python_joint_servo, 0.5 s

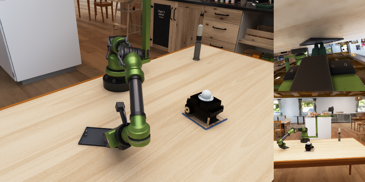R joints 27 76 -14 41 -71 146 -89, 327 -298 25, -82 8 -57, -9 -100 0, 6. Camera 875 -647 553, -66 58 -48, 66 75 0
arm.servo_j([0.471, 1.332, -0.247, 0.722, -1.231, 2.544, -1.554])
arm.gripper.move(0.006)

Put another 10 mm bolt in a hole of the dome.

arm.servo_j([0.415, 1.030, -0.135, 1.048, -1.073, 2.300, -1.142])
arm.gripper.move(0.004)
